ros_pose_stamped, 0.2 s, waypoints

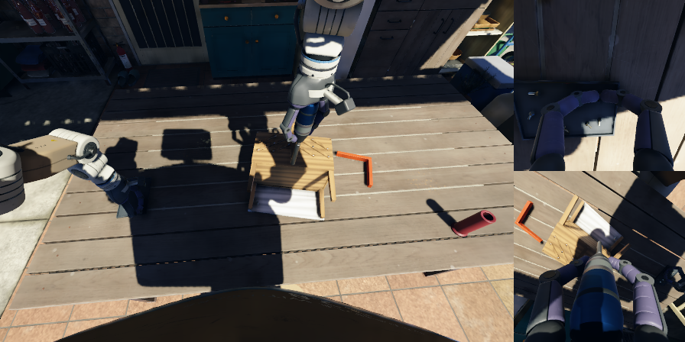R 427 -96 343, 1 0 -100, -50 87 0, 22, tips 0 -20 145, 0 18 146. L 412 397 3, -6 -19 -98, -97 -23 10, 1, tips 0 10 130, 0 -8 130. Base. Head 0 55. Camera 91 2 683, 57 0 -82, 0 -100 0
right_pose: {position: {x: 0.4273, y: -0.0956, z: 0.3428}, orientation: {x: -0.257, y: 0.966, z: 0.000, w: 0.003}}
right_gripper: {position: 0.0223}
right_thumb: {thumb_x: 0.0000, thumb_y: -0.0204, thumb_z: 0.1451}
right_index: {index_x: 0.0000, index_y: 0.0185, index_z: 0.1456}
left_pose: {position: {x: 0.4116, y: 0.3969, z: 0.0031}, orientation: {x: 0.784, y: -0.613, z: 0.035, w: 0.091}}
left_gripper: {position: 0.0010}
left_thumb: {thumb_x: 0.0000, thumb_y: 0.0097, thumb_z: 0.1298}
left_index: {index_x: 0.0000, index_y: -0.0079, index_z: 0.1303}
base: {forward: 0.0000, left: 0.0000, turn_left: 0.000}
head: {pan: 0.000, tilt: 0.959}

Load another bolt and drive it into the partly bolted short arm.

right_pose: {position: {x: 0.4269, y: -0.0952, z: 0.3440}, orientation: {x: -0.257, y: 0.966, z: 0.001, w: 0.003}}
right_gripper: {position: 0.0075}
right_thumb: {thumb_x: 0.0000, thumb_y: 0.0012, thumb_z: 0.1352}
right_index: {index_x: 0.0000, index_y: -0.0106, index_z: 0.1315}
left_pose: {position: {x: 0.4174, y: 0.3981, z: 0.0027}, orientation: {x: 0.785, y: -0.614, z: 0.050, w: 0.073}}
left_gripper: {position: 0.0004}
left_thumb: {thumb_x: 0.0000, thumb_y: 0.0059, thumb_z: 0.1280}
left_index: {index_x: 0.0000, index_y: -0.0031, index_z: 0.1277}
base: {forward: 0.0001, left: 0.0000, turn_left: -0.001}
